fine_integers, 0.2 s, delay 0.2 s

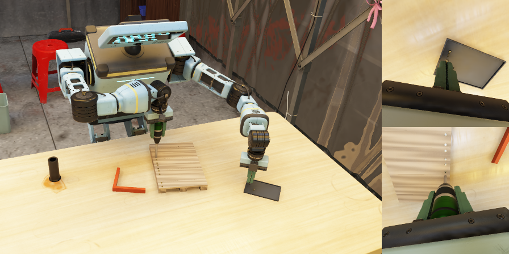R 365 35 156, 0 0 -100, 0 -100 0, 38. L 644 351 39, 1 0 -100, 56 83 0, 2. Base. Camera 1734 -542 1150, -74 40 -54, 42 90 9
36474,3456,15629,31366,9,21,3767,64400,35055,3940,9249,29940,3,184,0,0,0

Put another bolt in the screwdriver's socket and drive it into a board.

36473,3448,15222,31397,1,-8,29,61984,26431,4578,-1325,31529,-2369,0,6,2,0
